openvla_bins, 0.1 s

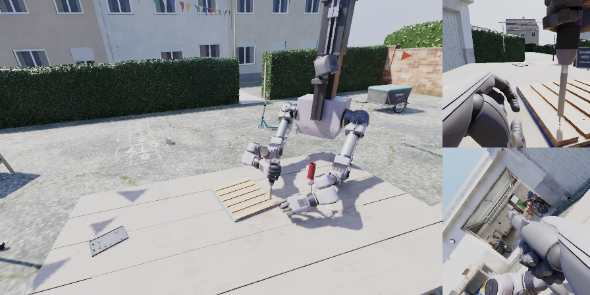R 314 98 967, 96 6 -27, -27 36 -89, 0, tips 65 96 80, 21 35 66, 5 32 60, -11 31 59, -28 42 71. L 294 292 993, -50 50 70, 84 10 53, 3, tips 15 -34 108, 22 -59 109, 5 -44 74, -11 -40 66, -27 -38 59. Base. Camera 734, -5 -91 -41

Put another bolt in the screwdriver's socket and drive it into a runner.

128 129 129 128 128 128 0 128 128 128 128 128 128 128 128 128 128 128 128 128 128 128 128 128 128 128 128 128 7 128 128 128 128 128 128 128 128 128 128 128 128 128 128 128 128 128 128
